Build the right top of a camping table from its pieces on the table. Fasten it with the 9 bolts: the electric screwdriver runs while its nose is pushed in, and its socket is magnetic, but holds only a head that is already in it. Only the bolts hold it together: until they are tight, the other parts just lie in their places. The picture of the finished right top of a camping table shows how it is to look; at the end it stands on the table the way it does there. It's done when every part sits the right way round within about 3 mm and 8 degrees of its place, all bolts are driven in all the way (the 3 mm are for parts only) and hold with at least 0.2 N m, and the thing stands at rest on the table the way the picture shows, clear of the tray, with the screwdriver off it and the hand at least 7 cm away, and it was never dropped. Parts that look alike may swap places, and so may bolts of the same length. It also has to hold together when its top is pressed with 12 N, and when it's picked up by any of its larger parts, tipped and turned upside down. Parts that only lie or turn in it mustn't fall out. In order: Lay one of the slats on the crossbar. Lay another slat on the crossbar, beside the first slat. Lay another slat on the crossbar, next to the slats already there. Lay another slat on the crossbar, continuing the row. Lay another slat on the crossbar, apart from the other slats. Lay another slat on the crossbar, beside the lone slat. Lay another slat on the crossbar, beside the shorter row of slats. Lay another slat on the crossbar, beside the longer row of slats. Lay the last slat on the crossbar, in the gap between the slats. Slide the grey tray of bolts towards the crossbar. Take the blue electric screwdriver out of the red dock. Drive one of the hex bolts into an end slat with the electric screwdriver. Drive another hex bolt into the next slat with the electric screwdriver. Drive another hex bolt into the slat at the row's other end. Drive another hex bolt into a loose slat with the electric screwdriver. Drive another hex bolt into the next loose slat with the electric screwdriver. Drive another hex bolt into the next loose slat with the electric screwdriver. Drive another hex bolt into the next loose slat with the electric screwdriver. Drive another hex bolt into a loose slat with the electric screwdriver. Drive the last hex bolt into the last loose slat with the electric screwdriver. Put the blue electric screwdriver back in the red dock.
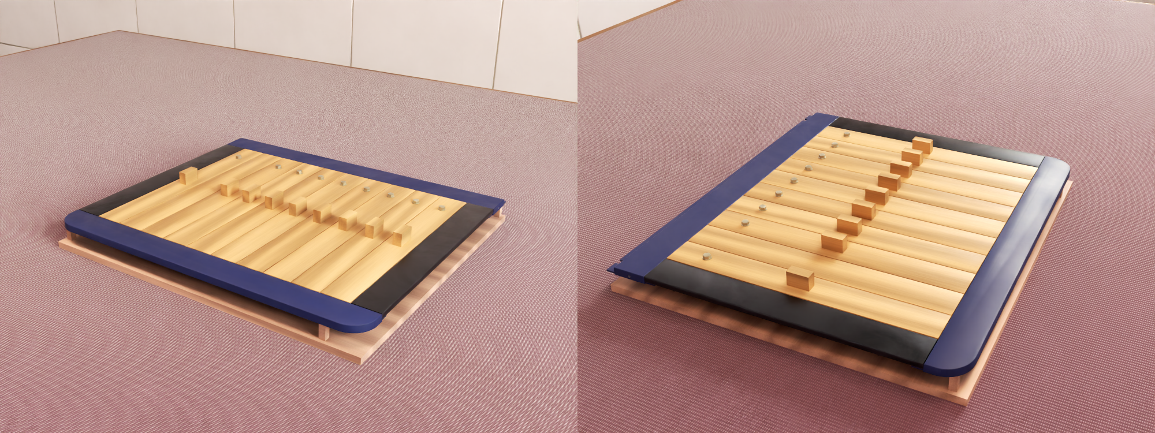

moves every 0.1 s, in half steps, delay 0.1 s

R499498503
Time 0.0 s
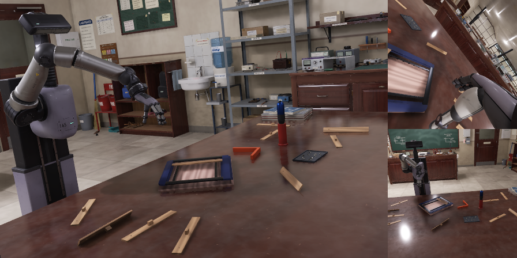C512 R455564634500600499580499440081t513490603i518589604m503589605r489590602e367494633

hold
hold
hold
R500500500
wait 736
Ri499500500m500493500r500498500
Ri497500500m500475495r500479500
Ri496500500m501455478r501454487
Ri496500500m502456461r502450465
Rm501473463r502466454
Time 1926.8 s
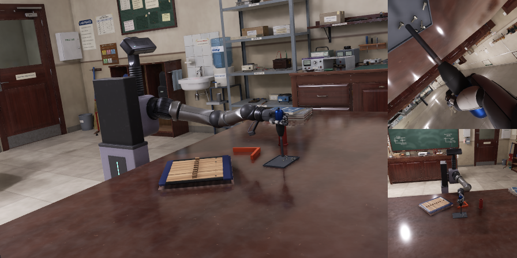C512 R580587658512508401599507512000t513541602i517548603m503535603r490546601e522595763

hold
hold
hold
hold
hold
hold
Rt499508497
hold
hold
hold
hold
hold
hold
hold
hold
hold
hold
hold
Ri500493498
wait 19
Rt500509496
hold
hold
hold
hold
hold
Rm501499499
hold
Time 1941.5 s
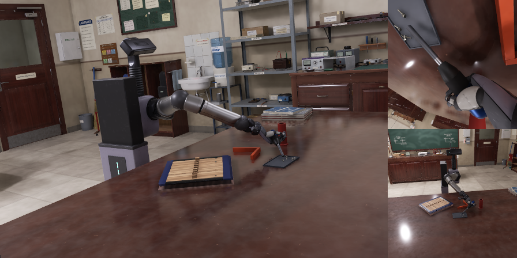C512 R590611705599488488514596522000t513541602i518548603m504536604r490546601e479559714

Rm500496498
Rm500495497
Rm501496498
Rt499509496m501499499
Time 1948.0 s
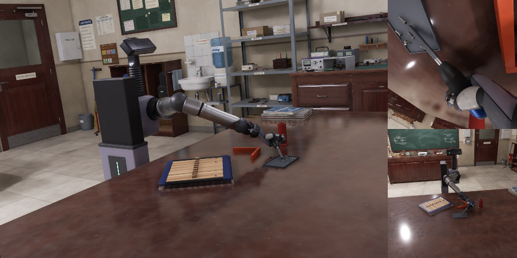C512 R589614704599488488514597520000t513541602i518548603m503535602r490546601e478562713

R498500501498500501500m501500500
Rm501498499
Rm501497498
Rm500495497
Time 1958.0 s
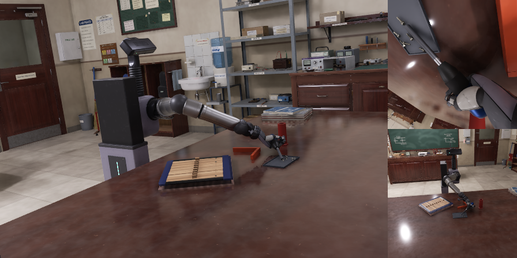C512 R589615703599488488514597519000t513541602i518548603m504536603r490546601e478563712

Rm501498499
Rm500500501
R500496500m500499500
R504492495504504502500m500496498
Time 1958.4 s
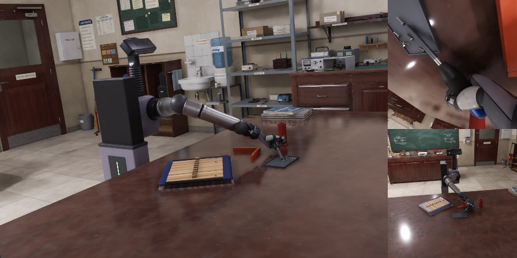C512 R589615703599488488514597519000t513541602i518548603m504536603r490546601e478563712

R507490492505506501500m501497499
R505492493m501499500
R501496495m501499499
R500498496m500495497
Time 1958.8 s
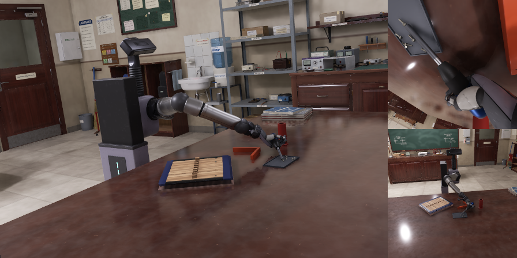C512 R590614702598489486514597521000t514541602i518548603m504536604r490546601e479562713

R500498496m500494496
hold
R500498496
R500498496m500496498
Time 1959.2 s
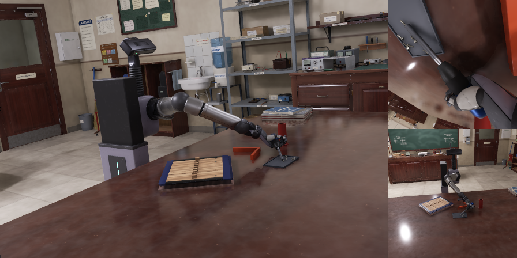C512 R590614701598489486514597521000t514541602i518548603m504535602r490546601e480561714

R500498493m500497498
R498498492
R497498490
R495498491m500496498
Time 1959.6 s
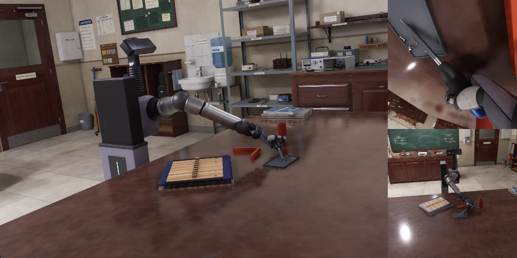C512 R590614699598489486514597521000t514541602i518548603m504535602r490546601e481560714

R496498489
R497498488
R500498484m500497498
R499498482t499509496
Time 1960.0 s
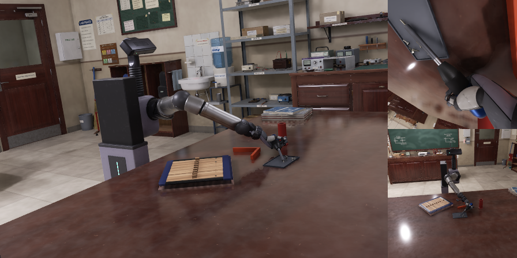C512 R589614697598489486514597521000t514541602i518548603m504535602r490546601e481560714

R500496479
R499494478
R498494476503500501500m500496498
R498492476
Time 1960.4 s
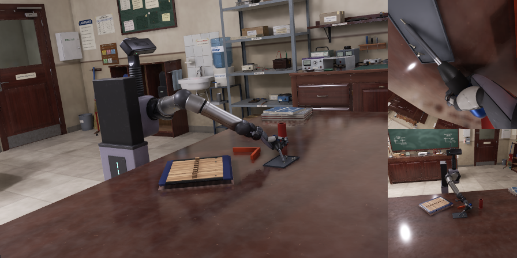C512 R590614693598489486514597521000t514541602i518548603m504535602r490546601e483558715

R498492476m500497499
R498492476m500498499
R504494479501504502500
R514496480501514502500
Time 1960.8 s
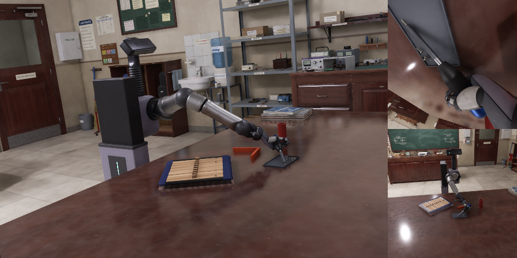C512 R589614689598489485514596522000t513541602i518548603m504535602r490546601e485557717

R527498482501522502500m500499500
R535500480500530500500
R532500479500532500500
R522500478500528500500t499508497m500499500
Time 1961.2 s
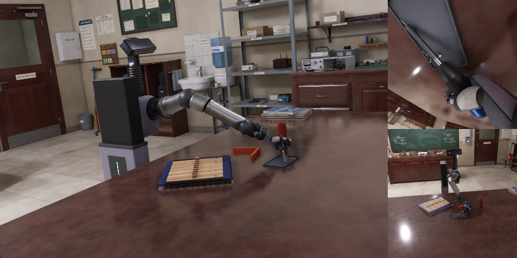C512 R594614685596489474517596521000t513541602i518548603m503535603r490546601e489559718

R509496479500520500500
R497494479
R490494483m501500500
R487496485
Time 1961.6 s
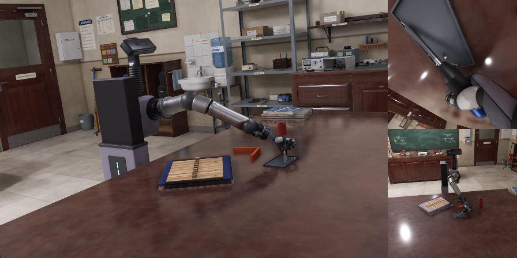C512 R595614681593489464519596519000t513541602i518548603m503536603r490546601e491561718

R486498487m501499500
Rm500496498
Rm500495497
Rm500496498
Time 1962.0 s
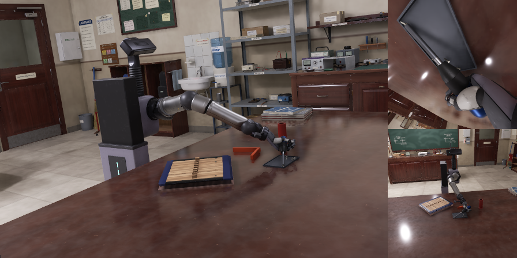C512 R593614679592489463519596519000t513541602i518548603m504536603r490546601e490561718

Rm500499500
Rm500498499
Rm500499499
Rm501499500
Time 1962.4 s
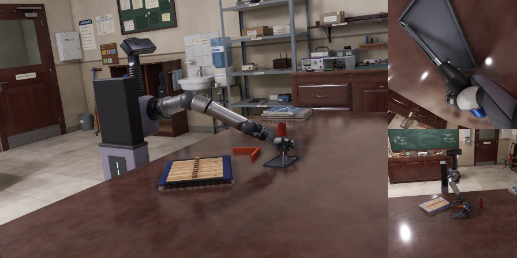C512 R593614679592489463519596519000t513541602i518548603m503536603r490546601e490561718

hold
hold
Rm500496497
Rm500495497
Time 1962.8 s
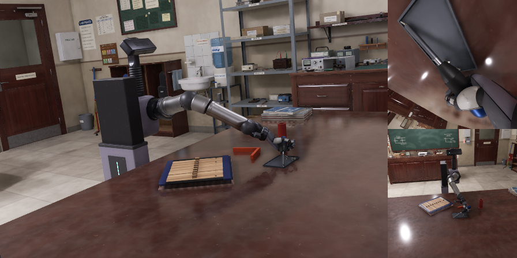C512 R593614679592489463519596519000t513541602i518548603m504536603r490546601e490561718

hold
Rt499509496m500497499
hold
Rm500498499
Rm501500500
hold
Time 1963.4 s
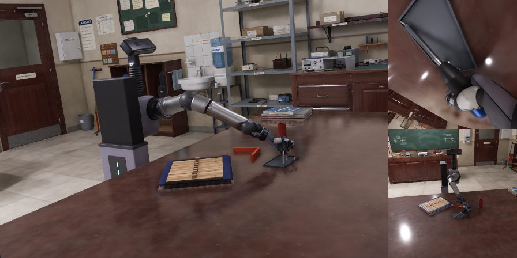C512 R593614679592489463519596519000t513541602i518548603m503535603r490546601e490561718

Rm501499500
Rt499508497m500496498
Rm500495497
Rm500496498
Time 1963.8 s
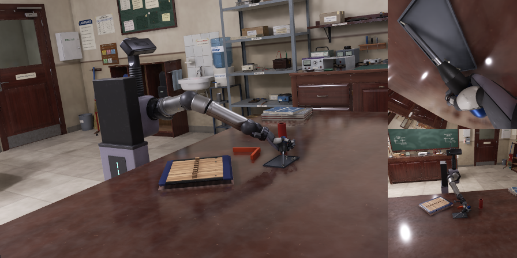C512 R593614679592489463519596519000t513541602i518548603m504536603r490546601e490561718

Rm500499500
R496496505500498500500m500498499
R491496505500494500500m501500500
R488496507501490502500
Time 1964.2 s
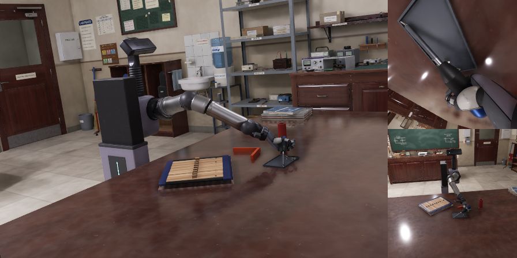C512 R593614679592489464519596519000t513541602i518548603m503536603r490546601e490561718

R484498509501488502500m501499500
R484498509501488502500m500496498
R484498509500488500500m500495497
R483498507500488500500m500496498
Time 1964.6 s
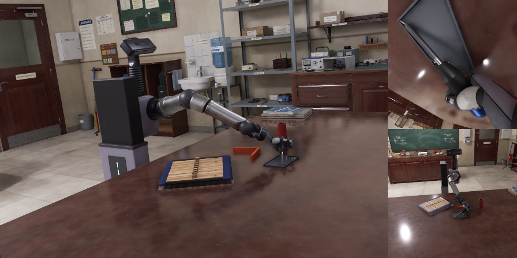C512 R592614680594489469518596521000t513541602i518548603m504536603r490546601e489559718

R483498507500488500500m501499499
R484496509500488500500t499509496m500497498
R484496509500488500500m501499500
R486496508500488500500m500497499
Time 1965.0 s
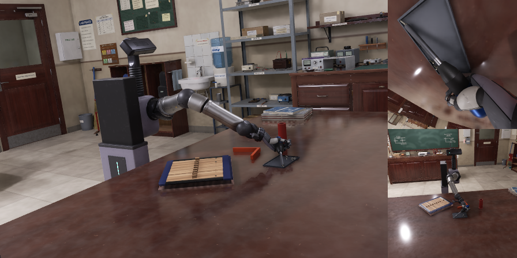C512 R589614680596489475516596522000t513541602i518548603m504536603r490546601e487558717

R488496503m501498500
R490496499m501497498
R494498497m501498499
R496498498m500495497
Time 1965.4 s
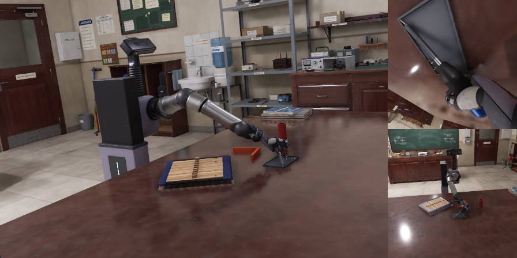C512 R587614681597489480516596523000t513541602i518548603m504536603r490546601e486558717

R498498497m500494496
R499498503
Rm500495497
Rm500498499
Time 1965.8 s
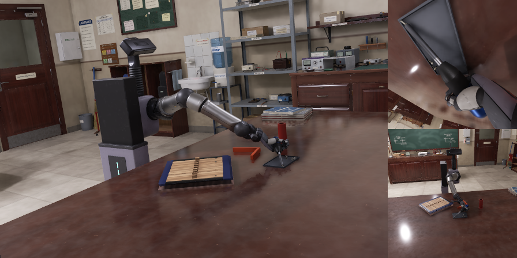C512 R587614681597489480515596523000t513541602i518548603m504535602r490546601e486558717

Rm500499500
hold
Rm501499500
R499496503
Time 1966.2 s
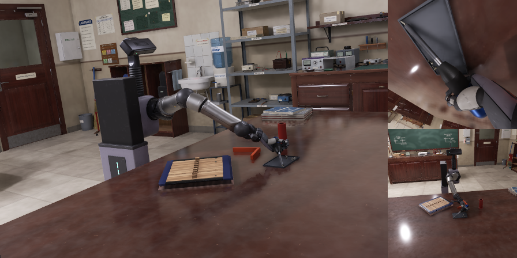C512 R587614681597489480515596523000t513541602i518548603m503536603r490546601e486558717

R498492504m501498499
R499490505t499508497m500495497
R499484510
R500478516m500494496
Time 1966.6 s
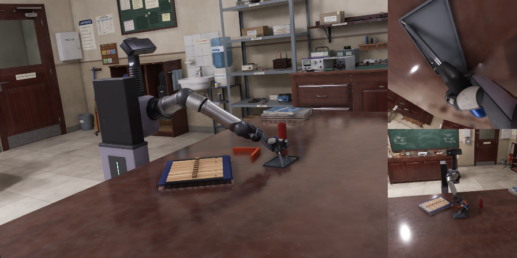C512 R587613681597489480516596523000t514541602i518548603m505536603r490546601e486557717

R499476522t498509496m500494496
R498476524t498510496m500495497
Rm500499500
Rt499509496m500501501
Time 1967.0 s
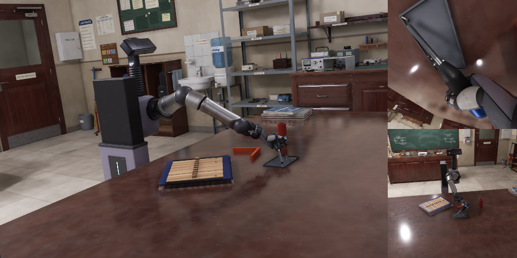C512 R587610683597489480516596523000t513541602i518548603m504534602r490546601e484555717

R500494507
Rm500499499
Rt499508497m500498499
hold
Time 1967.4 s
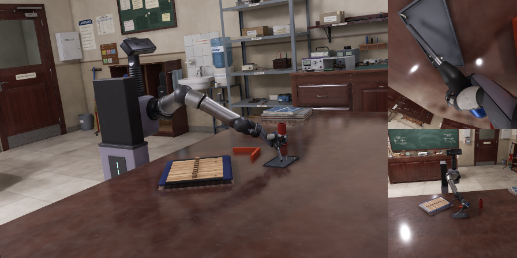C512 R587609685597489480516596523000t513541602i518548603m504536603r490546601e484554717

Rm500499500
Rm500500501
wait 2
Rm501499499
hold
Rm501498499
Rm500496498
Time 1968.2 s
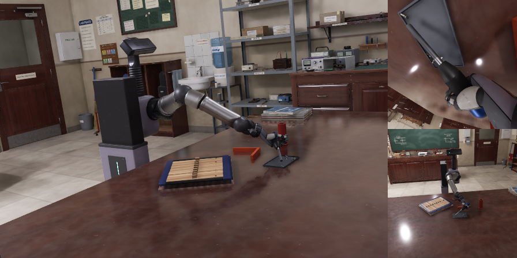C512 R587609685597489480516596523000t513541602i518548603m504536603r490546601e484554717

Rm500495497
Rm500496498
Rt499509496m500499500
Rm500498499
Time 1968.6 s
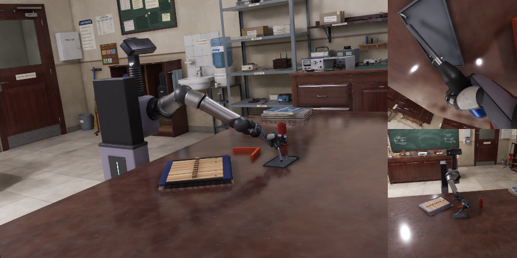C512 R587609685597489480516596523000t513541602i518548603m504535603r490546601e484554717

hold
Rm500498499
Rm500499500
hold
Rm501500501
Rm501500500
Rm501498499
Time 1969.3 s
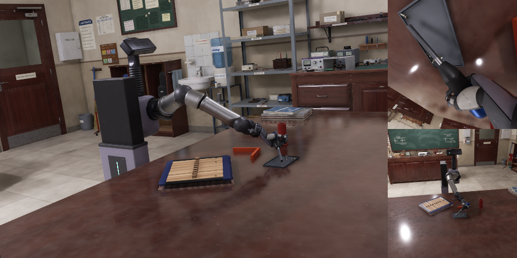C512 R587609685597489480516596523000t513541602i518548603m503536603r490546601e484554717

Rt499508497m500496497
Rm500495497
Rm500496498
Rm500499500
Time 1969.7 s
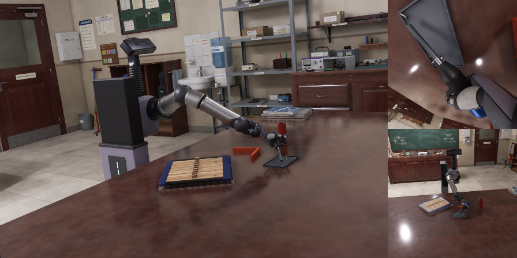C512 R587609685597489480516596523000t513541602i518548603m503535602r490546601e484554717

Rt499509496m500497499
Rm500498499
Rm501499500
Rm501500500
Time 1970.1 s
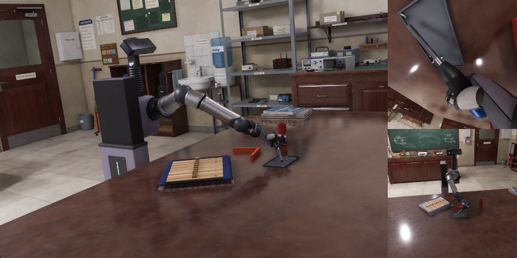C512 R587609685597489480516596523000t513541602i518548603m503535603r490546601e484554717

Rm501499500
Rm500496497
Rm500495497
hold
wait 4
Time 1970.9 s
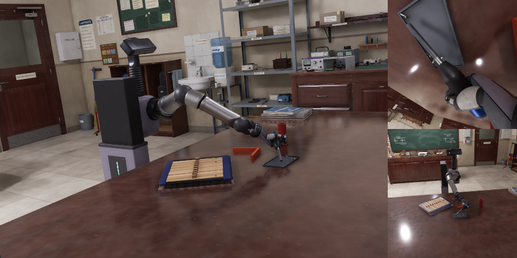C512 R587609685597489480516596523000t514541602i518548603m504535603r490546601e484554717

hold
hold
hold
hold
hold
hold
hold
hold
Ri500494498
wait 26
Ri499494498
hold
hold
hold
hold
hold
hold
R495498503498496501500
R484502505497490502500
R470506504495480503500
R452508505494468501500
R440510505494460501500
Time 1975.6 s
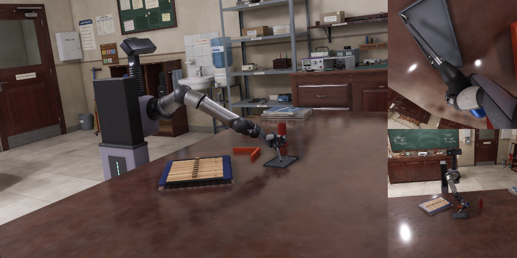C512 R585610685598489485514596522000t514541602i518548603m504535603r490546601e483554717

R438510501496458500500
R446512499496462500500
R465516499
R483518498
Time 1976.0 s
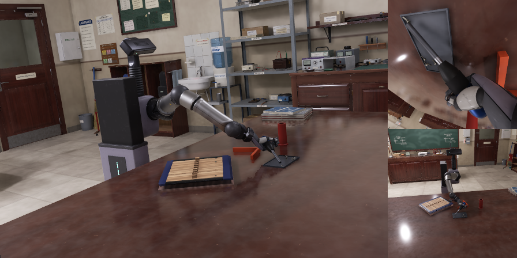C512 R577612685599489507509597522000t514541602i518548603m504535603r490546601e480554716

R495514499
R500508500
R500504500
hold
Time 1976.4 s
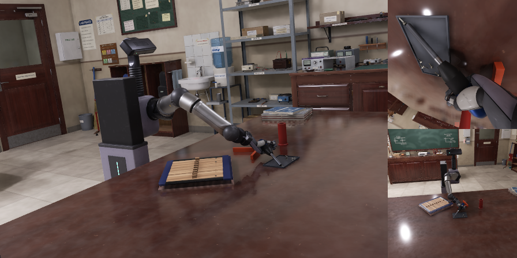C512 R575615684599489512508597522000t514541602i518548603m504535603r490546601e480556715

hold
hold
R499496503
hold
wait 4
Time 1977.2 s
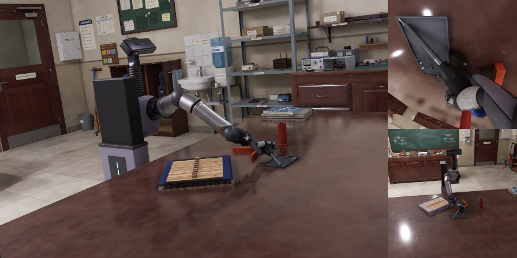C512 R575615684599489512508597522000t514541602i518548603m504535603r490546601e480556715

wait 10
Rm500497498
hold
Rm500496498
Rm500495497
Rm500496498
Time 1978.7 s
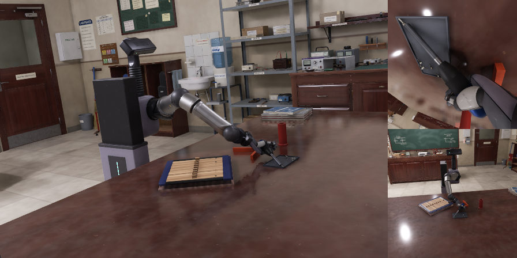C512 R575615684599489512508597522000t514541602i518548603m504535602r490546601e480556715

Rm500501501
Rm500503502
Rm500502502
Rm500499500
Rm500497499
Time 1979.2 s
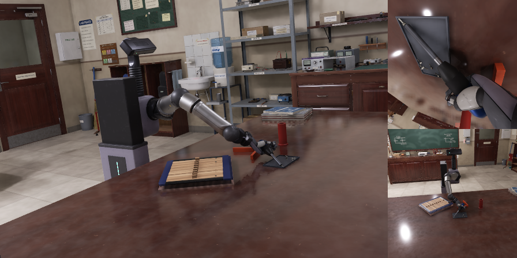C512 R575615684599489512508597522000t513541602i518548603m503536603r490546601e480556715

hold
Rm501499500
Rm501501501
Rm501500500
Rm500497498
Rm500496497
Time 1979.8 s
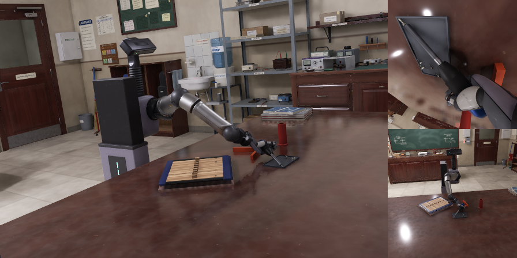C512 R575615684599489512508597522000t513541602i518548603m504537604r490546601e480556715

Rt499508497m500497498
Rm501500500
Ri499493498m500501501
Rm500500501
